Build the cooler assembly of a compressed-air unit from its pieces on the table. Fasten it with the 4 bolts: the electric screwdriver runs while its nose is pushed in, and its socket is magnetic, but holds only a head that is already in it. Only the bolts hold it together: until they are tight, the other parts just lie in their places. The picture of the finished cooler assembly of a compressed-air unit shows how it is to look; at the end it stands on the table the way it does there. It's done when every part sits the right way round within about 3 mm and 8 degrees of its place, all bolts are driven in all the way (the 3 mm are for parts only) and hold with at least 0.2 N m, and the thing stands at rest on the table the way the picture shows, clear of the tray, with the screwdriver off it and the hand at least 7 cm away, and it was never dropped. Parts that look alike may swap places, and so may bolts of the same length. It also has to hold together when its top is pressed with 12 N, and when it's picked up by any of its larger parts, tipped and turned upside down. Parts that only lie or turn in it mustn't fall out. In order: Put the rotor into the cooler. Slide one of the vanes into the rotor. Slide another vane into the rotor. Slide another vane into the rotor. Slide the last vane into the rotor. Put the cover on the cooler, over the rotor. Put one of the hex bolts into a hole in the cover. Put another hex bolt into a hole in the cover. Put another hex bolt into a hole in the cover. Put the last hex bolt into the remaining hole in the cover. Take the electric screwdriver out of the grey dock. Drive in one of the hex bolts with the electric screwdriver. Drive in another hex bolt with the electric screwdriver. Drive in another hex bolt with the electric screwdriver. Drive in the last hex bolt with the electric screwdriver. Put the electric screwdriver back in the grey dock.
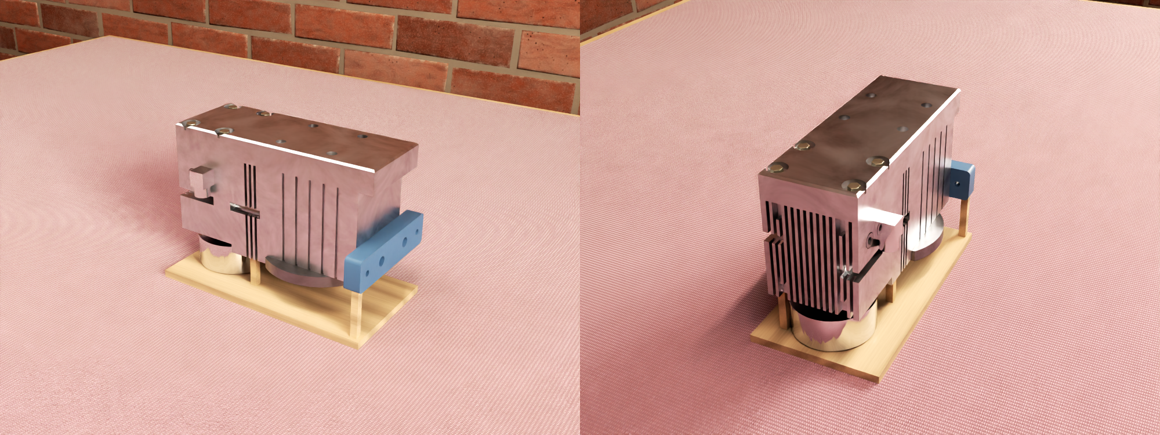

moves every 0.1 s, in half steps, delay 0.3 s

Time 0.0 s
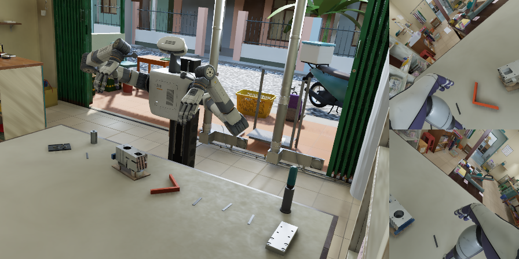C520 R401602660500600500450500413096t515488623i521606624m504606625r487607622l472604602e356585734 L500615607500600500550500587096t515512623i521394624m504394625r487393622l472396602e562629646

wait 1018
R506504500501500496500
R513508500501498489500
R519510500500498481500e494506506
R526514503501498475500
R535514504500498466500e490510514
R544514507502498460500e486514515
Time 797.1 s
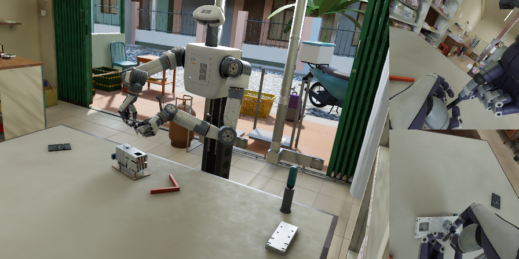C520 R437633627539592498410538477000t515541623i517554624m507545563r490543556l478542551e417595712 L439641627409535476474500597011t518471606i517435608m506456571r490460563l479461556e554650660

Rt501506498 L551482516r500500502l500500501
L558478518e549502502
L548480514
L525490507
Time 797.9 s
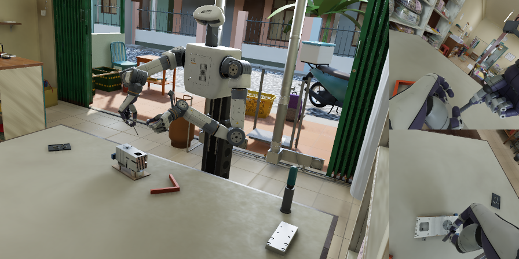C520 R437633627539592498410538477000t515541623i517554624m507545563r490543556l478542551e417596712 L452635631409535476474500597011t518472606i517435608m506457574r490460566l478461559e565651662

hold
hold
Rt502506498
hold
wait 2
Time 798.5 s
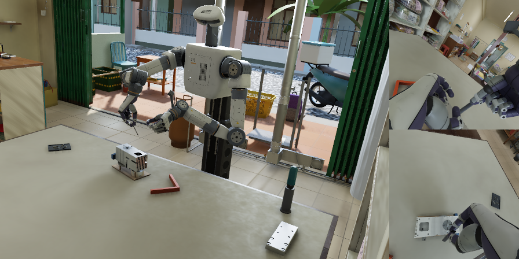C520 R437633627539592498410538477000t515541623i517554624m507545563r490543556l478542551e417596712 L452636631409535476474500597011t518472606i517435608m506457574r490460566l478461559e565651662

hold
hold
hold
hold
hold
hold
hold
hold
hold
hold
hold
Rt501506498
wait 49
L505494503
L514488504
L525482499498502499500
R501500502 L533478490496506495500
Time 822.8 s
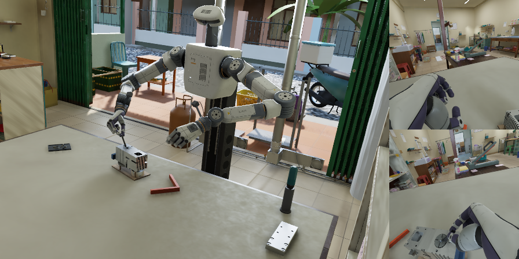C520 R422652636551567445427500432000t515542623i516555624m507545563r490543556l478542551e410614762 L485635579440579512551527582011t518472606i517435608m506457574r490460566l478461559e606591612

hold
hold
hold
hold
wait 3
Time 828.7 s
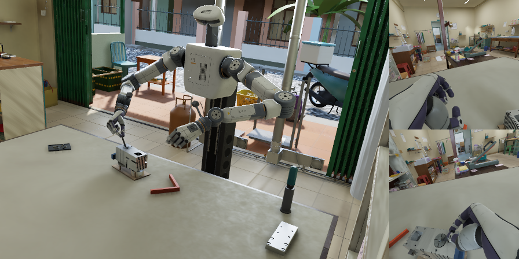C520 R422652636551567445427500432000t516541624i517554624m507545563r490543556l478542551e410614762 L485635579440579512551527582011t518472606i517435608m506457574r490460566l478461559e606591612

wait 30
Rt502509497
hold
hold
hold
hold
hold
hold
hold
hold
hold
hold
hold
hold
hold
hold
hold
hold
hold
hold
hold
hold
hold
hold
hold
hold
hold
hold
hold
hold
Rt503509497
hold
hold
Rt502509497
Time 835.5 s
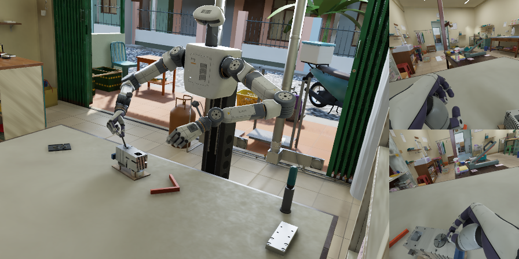C520 R422652636551567445427500432000t517541624i517554625m507545563r490543556l478542551e410614762 L485635579440579512551527582011t518472606i517435608m506457574r490460566l478461559e606591612

R508490491515502521500
R510490491517502520500
R510494491516500518500
R510496491516500518500
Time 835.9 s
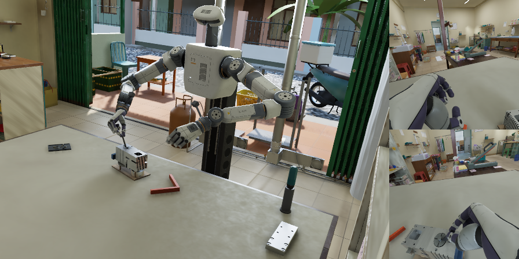C520 R423651635544575451426499433000t517541624i517554625m507545563r490543556l478542551e410614759 L485635579440579512551527582011t518472606i517435608m506457574r490460566l478461559e606591612

R512496490516500518500
R512496490515500516500
R512498490515500516500
R510498491517500516500e498486459
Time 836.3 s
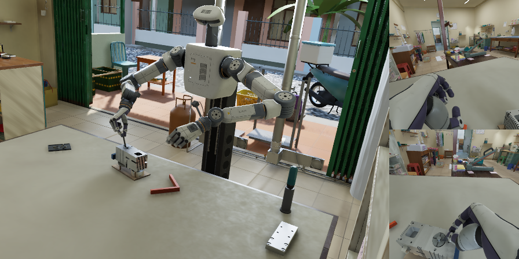C520 R424650634533585460426497433000t517541624i517554625m507545563r490543556l478542551e410613752 L485635579440579512551527582011t518472606i517435608m506457574r490460566l478461559e606591612

R512500490516500518500
R511500488515500516500t501509497
R512500490515500516500
R510500491515500514500
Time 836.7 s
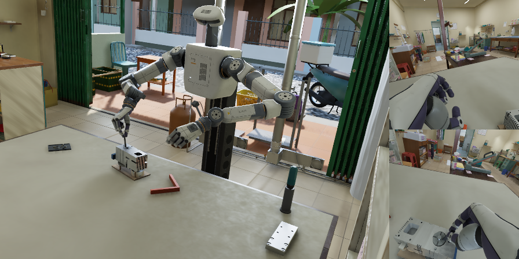C520 R426650632523593470426496432000t517541624i517554625m507545563r490543556l478542551e410611744 L485636579440579512551527582011t518472606i517435608m506457574r490460566l478461559e606591612

R510504491512500513500
R508506491510500512500
R506508492510500512500
R506508494510500512500
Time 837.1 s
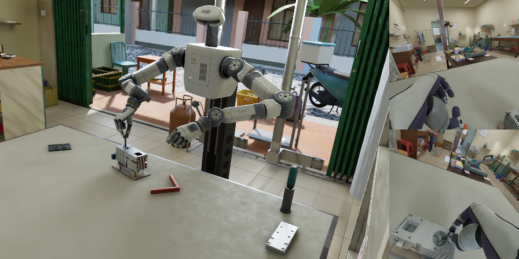C520 R428651631513597479427495432000t516541624i517554625m507545563r490543556l478542551e411610737 L485635579440579512551527582011t518472606i517435608m506457574r490460566l478461559e606591612

R508508493509500510500
R508508493509500508500
R508508493509500508500
R505508496
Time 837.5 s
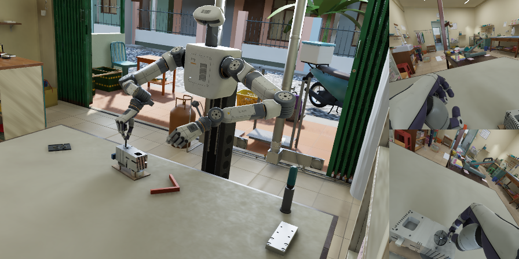C520 R429652630506599485427494432000t516541624i517554625m507545563r490543556l478542551e413610732 L485635579440579512551527582011t518472606i517435608m506457574r490460566l478461559e606591612

R502508499t502509497
R501510502
R499512502497500497500e497500509
R495512506494500494500
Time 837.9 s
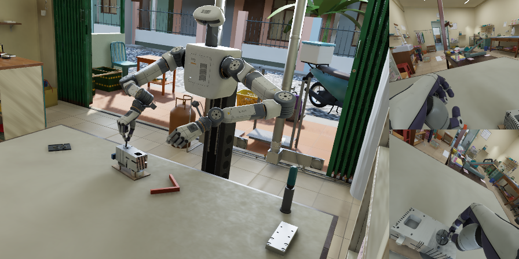C520 R430654629502599490427494431000t516541624i517554625m507545563r490543556l478542551e414610728 L485635579440579512551527582011t518472606i517435608m506457574r490460566l478461559e606591612

R494510506490500488500
R492508507488500487500
R490508507488500489500
R492508507491500492500
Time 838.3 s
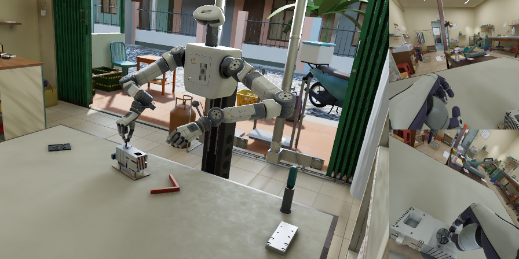C520 R430656629505599487427494431000t516542624i517554625m507545563r490543556l478542551e414610730 L485635579440579512551527582011t518472606i517435608m506457574r490460566l478461559e606591612

R497510503
R500510500
R500512500
R500512500
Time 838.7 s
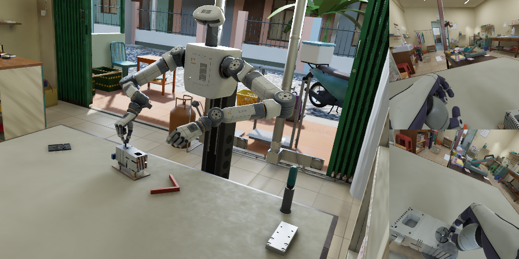C520 R428657630512597480427495432000t517541624i517554625m507545563r490543556l478542551e413612736 L485635579440579512551527582011t518472606i517435608m506457574r490460566l478461559e606591612

R501512502
R500512500
R500510500499500498500
hold
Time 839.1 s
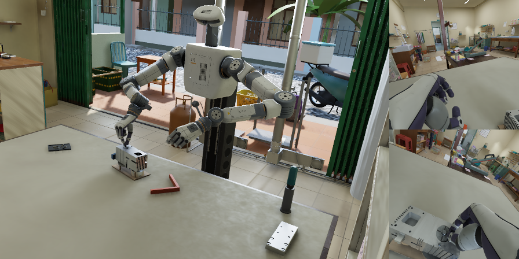C520 R428660631512597480427495432000t517542624i517554625m507545563r490543556l478542551e413613737 L485635579440579512551527582011t518472606i517435608m506457574r490460566l478461559e606591612

hold
R500500500
hold
hold
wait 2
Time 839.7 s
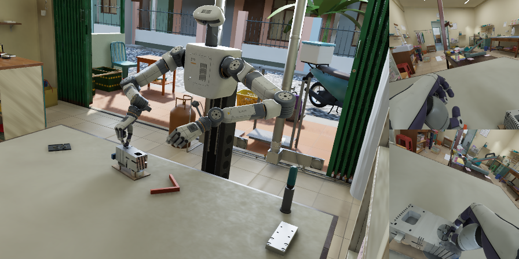C520 R428661630513597479427495432000t516541624i517555625m507545563r490543556l478542551e414614737 L485635579440579512551527582011t518472606i517435608m506457574r490460566l478461559e606591612

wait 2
Rt501504498i500495498
Rt501500500i500499500
Rt500498500i500502500
Rt500496500i500504500
Rt500496500i500504500
hold
Rt499496500i499501500m500499505r500498503l500499504
Rt499496500i499501500m500499506r500499503l500499503
R500496500t499495500i499503500m499499508r500498506l501498505
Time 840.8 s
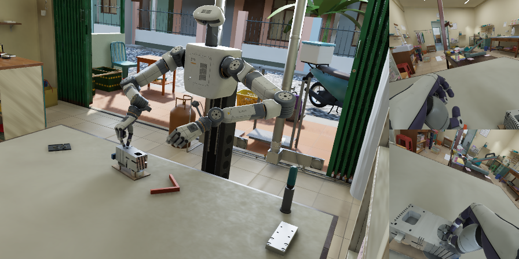C520 R428661630513597479427495432000t516537624i517559625m507545563r490543556l478542551e414614737 L485635579440579512551527582011t518472606i517435608m506457574r490460566l478461559e606591612

R500486500m499500504r500500504l500500503
R500474500t500497500i499504500m500501503r500500504l500500503
R500464500m500500502r500500502l500500502
R500458500m500500503r500500502e486478496
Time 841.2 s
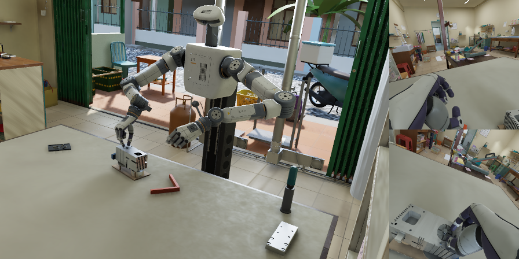C520 R428660630513597479427495432006t515531624i516562625m506544571r490541562l478540556e414614737 L485635579440579512551527582011t518472606i517435608m506457574r490460566l478461559e606591612

R501460502m500500502r500500502l501500501
R500470500m500500502l501500501
Rr500499501
R500496500l500499501
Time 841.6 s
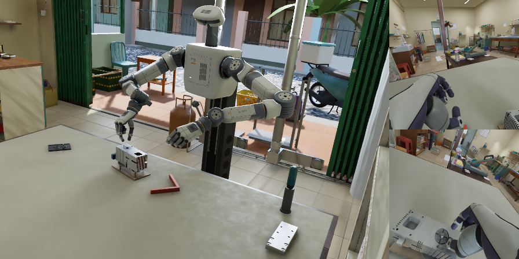C520 R428652631512597479427495432009t515530624i515565625m506544573r490541564l478540558e411610736 L485636579440579512551527582011t518472606i517435608m506457574r490460566l478461559e606591612

Rr500499501
hold
hold
hold
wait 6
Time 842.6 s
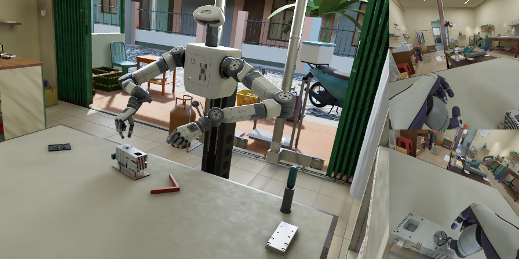C520 R428651631513597479427495432009t515530624i515565625m506544574r490540566l479539559e411609736 L485635579440579512551527582011t518472606i517435608m506457574r490460566l478461559e606591612

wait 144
B498505498
B496514494
B493526489
B490536484
B488545480
B485552477
B482557475
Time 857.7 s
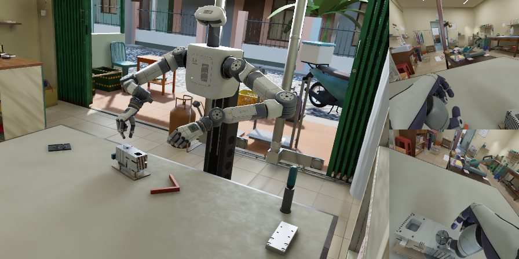C520 R431651630513597479426495433009t515530624i515565625m506544574r490540566l479539559e416609736 L487635578440579512552527581011t518472606i517435608m506457574r490460566l478461559e609591608

L502498501500502500500 B479561473
B477563472
L502500499 B476564471
B475563471
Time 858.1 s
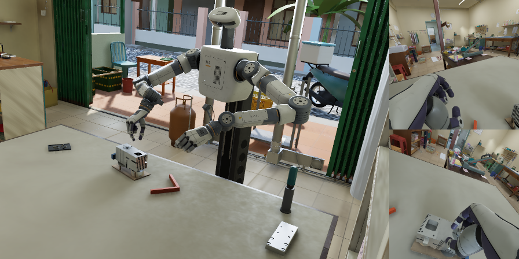C520 R444651626511597478422495438009t515530624i515565625m506544574r490540566l479539559e436609733 L496636570441579516558527577011t518472606i517435608m506457574r490460566l478461559e620591593

B475559473
B475555474
B476549477
B479542480
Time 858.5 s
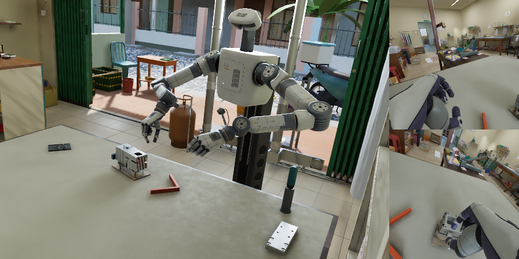C520 R465650621509597478416495446009t515530624i515565625m506544574r490540566l479539559e469609728 L511636560443579523565527571011t518472606i517435608m506457574r490460566l478461559e638591569

B483534484
B487524488
B491515493
hold
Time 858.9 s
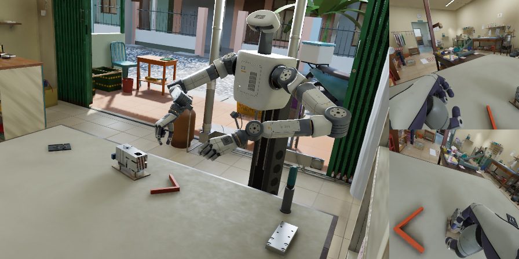C520 R478650619507597477413495451009t515530624i515565625m506544574r490540566l479539559e485609725 L521635555444579526569527567011t518472606i517435608m506457574r490460566l478461559e646591559

hold
hold
hold
hold
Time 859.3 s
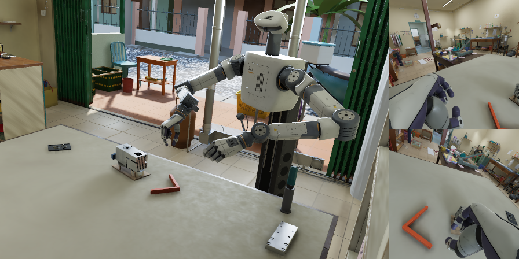C520 R483650618507597477412495453009t515530624i515565625m506544574r490540566l479539559e493609724 L525635553445579527571527565011t518472606i517435608m506457574r490460566l478461559e650591554

hold
hold
hold
hold
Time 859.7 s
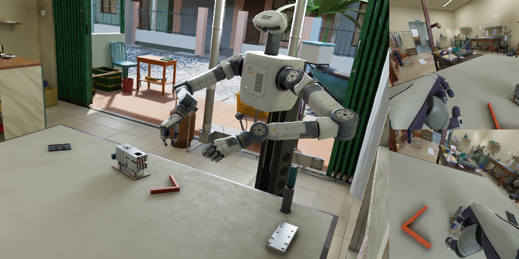C520 R482651618507597477412495453009t515530624i515565625m506544574r490540566l479539559e493609724 L524636553445579527571527565011t518472606i517435608m506457574r490460566l478461559e650591554

hold
hold
hold
hold
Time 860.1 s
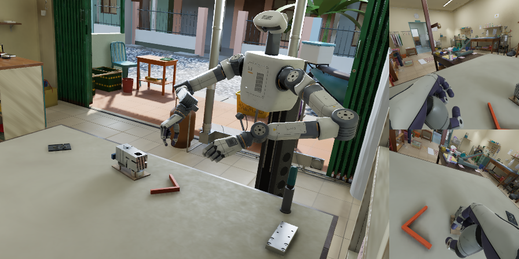C520 R482651618507597477412495453009t515530624i515565625m506544574r490540566l479539559e493609724 L524636553445579527571527565011t518472606i517435608m506457574r490460566l478461559e650591554

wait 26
Lt500503504i499496506m500500505
Lt500513514i498484515m499495523
Lt500526518i502471517m498472544
Lt499531512i505470509m500448543
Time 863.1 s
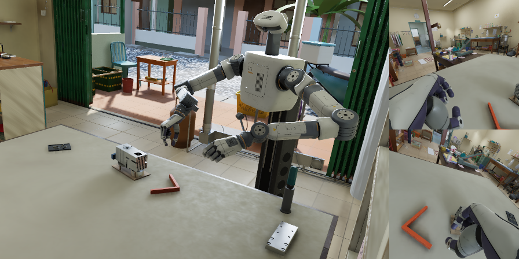C520 R483651618507597477412495453009t515530624i515565625m506544574r490540566l479539559e493609724 L524635553445579527571527565012t518472607i517433609m506457575r490460566l478461559e650591554

Lt499526502i506481501m501446525
Lt498515498i505492499m502464506
Li503495499m501484500
hold
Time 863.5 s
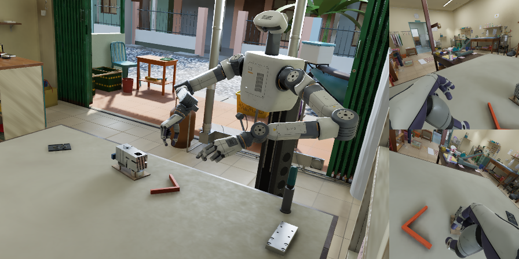C520 R483651618507597477412495453009t515530624i515565625m506544574r490540566l479539559e493609724 L524635553445579527571527565077t517502625i520401626m505419624r490460566l478461559e650591554

hold
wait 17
L502500499499502498500t500490501i500508501m500511500
L505502496497504497500m500512500
L514504491494510495500t499492501i500507501m500504500
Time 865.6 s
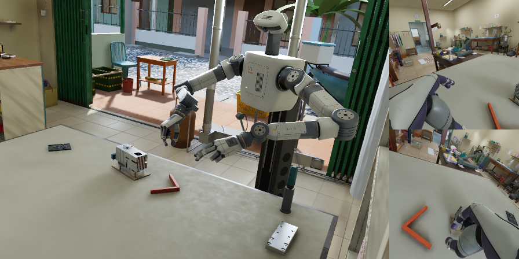C520 R483651618507597477412495453009t515530624i515565625m506544574r490540566l479539559e493609724 L524635553445579527571527565096t515512623i524394624m506394625r490460566l478461559e650591554

L523508487489516493500i500501500m500500499
L530508480486522490500t500493501i500503501m500502500r500500499
L535510477484526488500t500487501i500506501m500507500r500500497l501500498
L539510476483528486500t501482500i500509501m500509500
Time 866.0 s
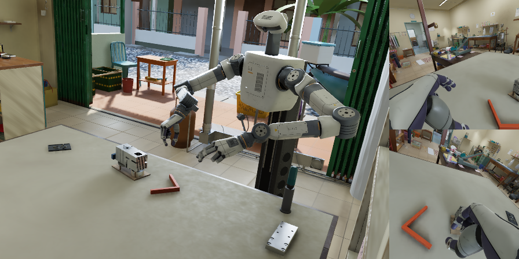C520 R482651618507597477412495453009t515530624i515565625m506544574r490540566l479539559e493609724 L526636552449581527575527561084t515502624i523403626m506403626r490460566l478461559e650589554

L540512475481530485500t500505499i500500499m501500500r500500501l500500501
L542512474481532485500m500497500
L542514474481532485500
L542512474481532485500
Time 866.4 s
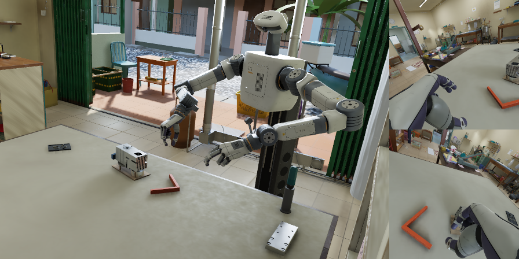C520 R483651618507597477412495453009t515530624i515565625m506544574r490540566l479539559e493609724 L534639548461588526587525543062t515488625i523410627m506410625r490460564l479461558e652581553

L541512477481532485500
L542512474481532485500
L542512473481532485500
L542512473481532485500
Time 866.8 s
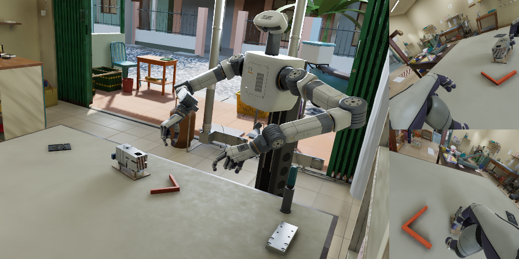C520 R483651618507597477412495453009t515530624i515565625m506544574r490540566l479539559e493609724 L544642541478596519597519516079t515500624i523406625m506406625r490460566l478461560e655578553

L542512474481532485500
L546512473483530486500
L549510470486530488500
L558510465486528490500
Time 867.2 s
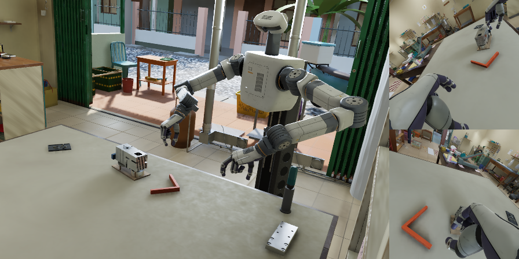C520 R483651618507597477412495453009t515530624i515565625m506544574r490540566l479539559e493609724 L553644536490599511599511495080t515501624i523406625m506406625r490460566l478461560e655577553

L571508457489528493500
L581506452494528495500
L590502447499526498500
L592504447500524500500
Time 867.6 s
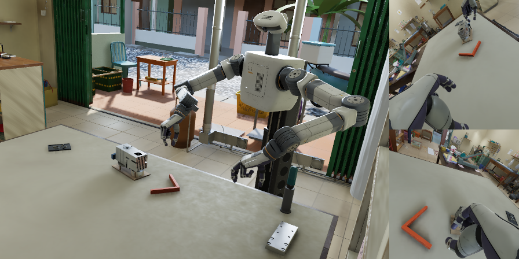C520 R482651618507597477412495453009t515530624i515565625m506544574r490540566l479539559e493609724 L564646529499600501596501474080t515501624i523406625m506406625r490460566l478461560e656576554

L587512450500524500500
L575526458500520500500
L559548467499514498500
L545570476499510498500
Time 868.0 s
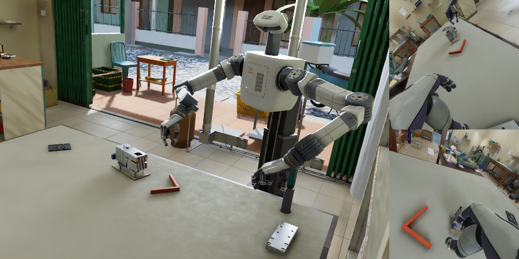C520 R483650618507597477412495453009t515530624i515565625m506544574r490540566l479539559e493609724 L585648517500600500589500454080t515501624i523406625m506406625r490460566l478461560e661573555

L530590482
L521600487
L515594489e465546494
L512576492
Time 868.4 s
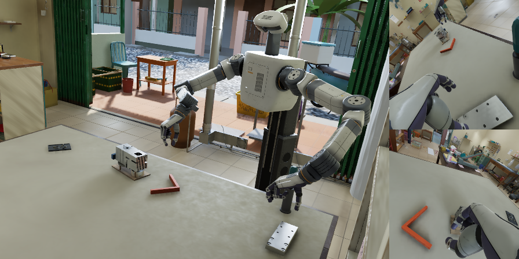C520 R483650618507597477412495453009t515530624i515565625m506544574r490540566l479539559e493609724 L595661512500600500585500447080t515501624i523406625m506406625r490460566l478461560e657579554

L506552494
L506532498
L502514499
hold
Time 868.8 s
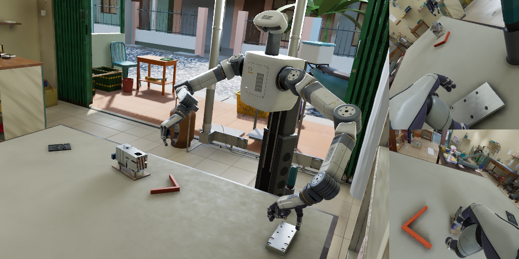C520 R483651618507597477412495453009t515530624i515565625m506544574r490540566l479539559e493609724 L597676510500600500585500447080t515501624i523406625m506406625r490460566l478461560e652586554

hold
hold
hold
hold
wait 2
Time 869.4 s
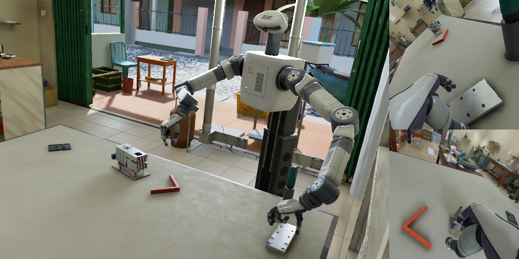C520 R483651618507597477412495453009t515530624i515565625m506544574r490540566l479539559e493609724 L598679510500600500585500448080t515501624i523406625m506406625r490460566l478461560e650589554

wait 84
L500502500
L500508500
L499514498
L499526498
L499534498
L502538499
L502534499
